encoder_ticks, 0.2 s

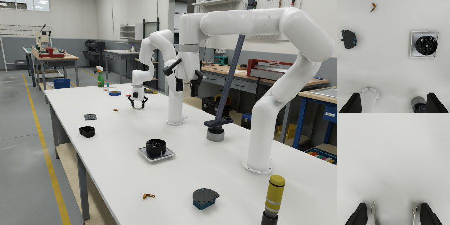R joints -33 16 -42 142 21 26 -137, 143 -732 783, -3 -3 -100, -70 71 0, 76. L joints 64 -32 -26 123 -13 86 -137, 354 168 1106, 0 0 -100, 0 -100 0, 89. Camera 909 894 1305, -52 -80 -30, -84 54 3
1670,2234,1575,3665,2283,2340,492,76,2777,1689,1755,3449,1898,3025,486,89

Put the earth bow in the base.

1670,2235,1575,3665,2283,2340,492,36,2777,1689,1755,3449,1898,3025,486,89
